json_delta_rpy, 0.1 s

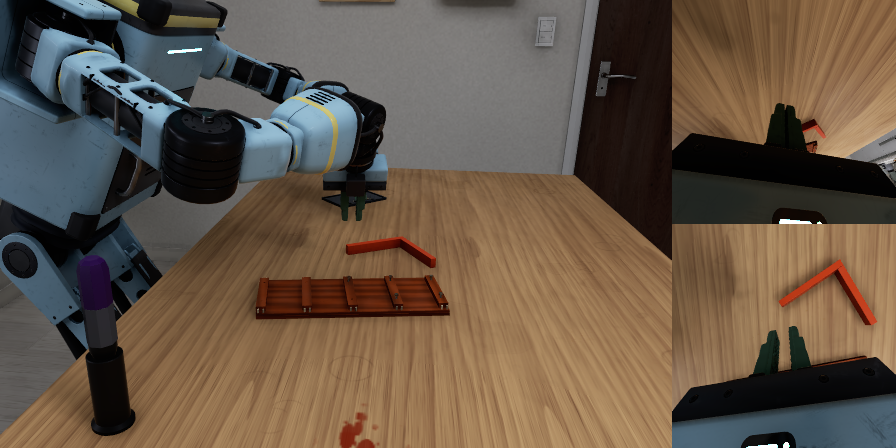R 489 -68 108, -7 40 -91, 99 17 0, 15. L 484 203 65, 22 -42 -88, 93 -18 32, 2. Base. Camera 581 -1079 431, -11 94 -32, 99 12 1

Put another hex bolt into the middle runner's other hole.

{"right": {"position": {"x": -0.8, "y": 11.9, "z": 5.4}, "rotation": {"roll": -0.8, "pitch": -0.1, "yaw": 0.0}}, "left": {"position": {"x": -1.1, "y": -24.0, "z": 2.1}, "rotation": {"roll": -4.7, "pitch": 2.6, "yaw": 2.3}, "grip": 0.00}}
